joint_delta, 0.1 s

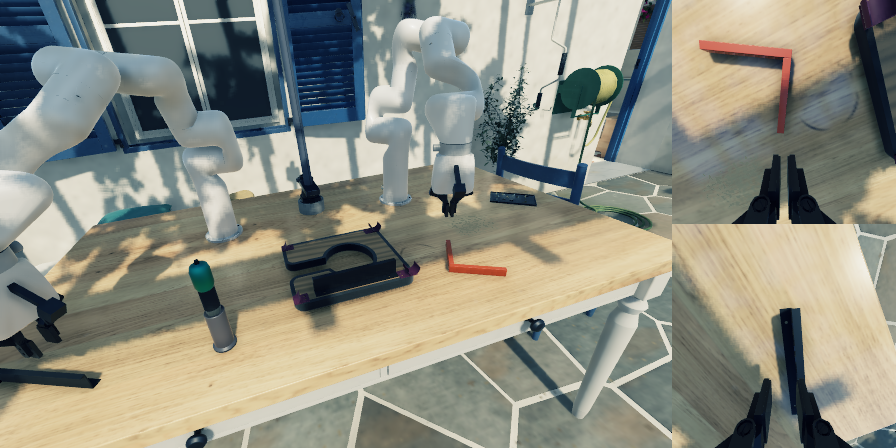R joints -12 27 -21 104 12 51 -98, 543 -613 103, -1 0 -100, 86 -51 -1, 25. L joints 57 -17 -54 146 -19 45 -7, 431 305 125, 1 -1 -100, -43 -90 0, 7. Camera 1072 -183 487, -86 22 -46, 29 95 -8

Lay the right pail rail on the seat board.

R462546517457511493428500 L425481491506478507549502
